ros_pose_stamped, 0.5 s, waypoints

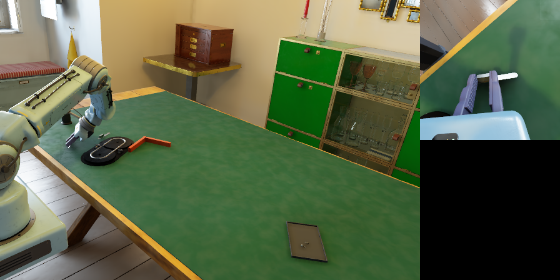R 452 434 24, -62 35 -70, 49 87 0, 22. Base. Camera -90 -793 640, 69 59 -42, 68 -73 8
pose: {position: {x: 0.4519, y: 0.4341, z: 0.0242}, orientation: {x: -0.234, y: -0.891, z: -0.097, w: 0.376}}
gripper: {position: 0.0225}
base: {forward: 0.0000, left: 0.0000, turn_left: 0.000}

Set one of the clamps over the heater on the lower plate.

pose: {position: {x: 0.4544, y: 0.4326, z: 0.0202}, orientation: {x: -0.224, y: -0.857, z: -0.117, w: 0.449}}
gripper: {position: 0.0000}
